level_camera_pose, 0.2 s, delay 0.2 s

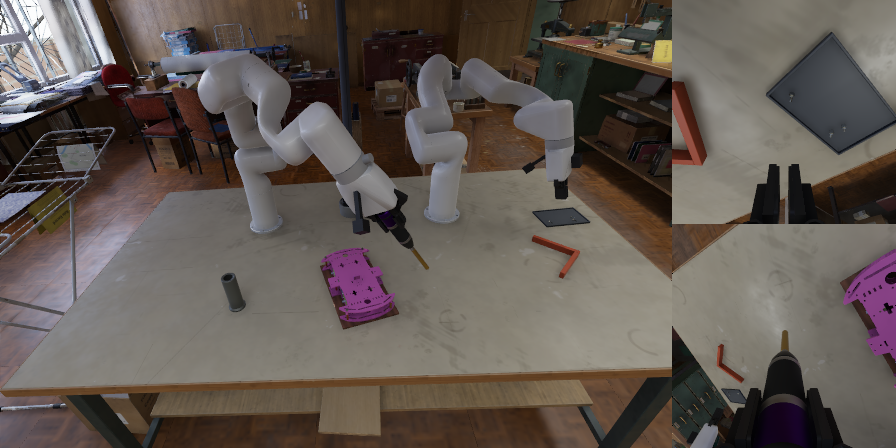R 88 431 650, 51 86 7, -81 45 38, 31. L 681 593 992, 20 96 -20, 67 2 74, 6. Camera 724, -4 55 83, 100 8 0
R522608412551586507419545538031 L670648498520596480567502574006

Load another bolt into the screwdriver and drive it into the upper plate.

R522608412551585507419545538000 L672667499526593475570500571008
